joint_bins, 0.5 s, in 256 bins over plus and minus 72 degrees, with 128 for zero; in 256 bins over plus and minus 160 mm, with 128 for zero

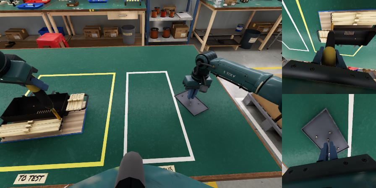R joints 69 38 -77 68 -106 82 -155, 568 -280 32, 3 1 -100, -6 100 1, 7. L joints 78 75 -67 121 78 -79 35, 457 310 227, 43 -9 -90, 18 98 -1, 35. Torso joints 352. Base. Camera 111 -5 522, 70 -4 -71, -6 -100 0

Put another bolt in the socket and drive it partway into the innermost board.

128 128 128 128 128 128 128 19 127 127 127 128 127 129 129 0 128 128 128 128
